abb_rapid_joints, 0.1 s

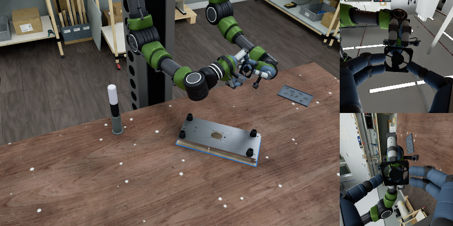R joints 2 12 83 107 -91 92, 548 -7 1056, 4 92 -39, 5 -39 -92, 44, tips 0 -31 129, 12 30 131, -12 30 130. L joints -2 6 73 124 -56 162, 547 0 1058, -4 -92 39, 100 -1 7, 36, tips 0 27 128, 12 -26 130, -12 -27 130. Torso joints 700. Base. Camera 1125 -775 1683, -59 44 -68, 58 81 2
T_ROB_R: MoveAbsJ [2.4,12.3,83.3,107.1,-91.0,92.2], vmax, fine, tool0;
T_ROB_R: g_MoveTo 43.9;
T_ROB_R: Set_thumb [0.0,-31.1,129.5];
T_ROB_R: Set_index [11.5,29.6,130.9];
T_ROB_R: Set_middle [-11.5,30.1,130.5];
T_ROB_L: MoveAbsJ [-2.0,5.7,72.8,123.9,-56.0,162.3], vmax, fine, tool0;
T_ROB_L: g_MoveTo 35.8;
T_ROB_L: Set_thumb [0.0,26.6,128.3];
T_ROB_L: Set_index [11.5,-26.2,130.3];
T_ROB_L: Set_middle [-11.5,-26.5,130.4];
Set_torso [700.0];
Set_base [0.0,0.0,0.0];

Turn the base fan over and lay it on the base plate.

T_ROB_R: MoveAbsJ [2.1,12.3,83.3,107.0,-90.7,91.9], vmax, fine, tool0;
T_ROB_R: g_MoveTo 43.6;
T_ROB_R: Set_thumb [0.0,-30.8,129.4];
T_ROB_R: Set_index [11.5,30.4,130.5];
T_ROB_R: Set_middle [-11.5,30.2,130.4];
T_ROB_L: MoveAbsJ [-2.0,5.7,72.9,123.8,-55.9,162.4], vmax, fine, tool0;
T_ROB_L: g_MoveTo 20.9;
T_ROB_L: Set_thumb [0.0,22.1,126.5];
T_ROB_L: Set_index [11.5,-23.2,128.9];
T_ROB_L: Set_middle [-11.5,-23.0,129.3];
